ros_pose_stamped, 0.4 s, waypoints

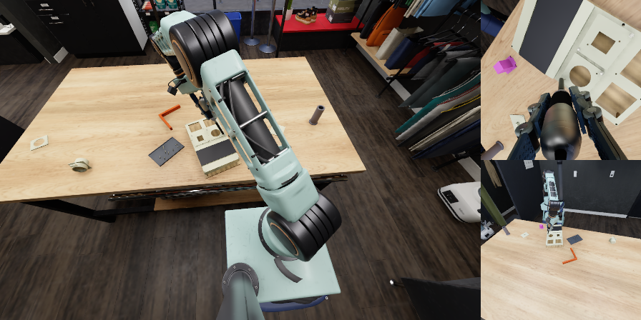R 521 210 922, -22 -37 -90, 35 84 -42, 31. Base. Camera -13 129 1428, 50 -5 -87, -9 -100 0
pose: {position: {x: 0.5209, y: 0.2096, z: 0.9219}, orientation: {x: -0.198, y: -0.955, z: 0.207, w: 0.073}}
gripper: {position: 0.0306}
base: {forward: 0.0000, left: 0.0000, turn_left: 0.000}

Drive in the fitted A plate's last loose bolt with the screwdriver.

pose: {position: {x: 0.5247, y: 0.2232, z: 0.9355}, orientation: {x: -0.200, y: -0.969, z: 0.138, w: 0.050}}
gripper: {position: 0.0192}
base: {forward: 0.0001, left: 0.0002, turn_left: 0.000}
